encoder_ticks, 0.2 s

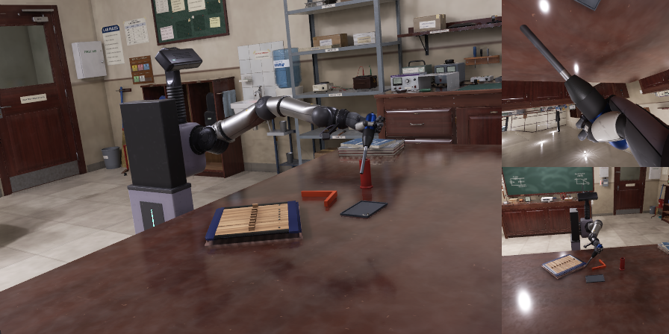R joints -23 121 69 50 -53 29 -38, 18 -895 281, -36 -91 22, 71 -42 -56, 0, tips 12 50 97, 17 40 99, 4 30 99, -9 39 95. Torso joints 603. Base. Camera -1496 -1586 526, 76 61 -20, 60 -79 -11
1788,3426,2836,2615,1449,2377,1618,0,12,50,97,17,40,99,4,30,99,-9,39,95,603,0,0,2048

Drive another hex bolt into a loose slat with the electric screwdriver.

1824,3424,2828,2613,1524,2312,1645,0,21,61,92,17,37,99,4,28,98,-9,38,95,603,0,0,2048
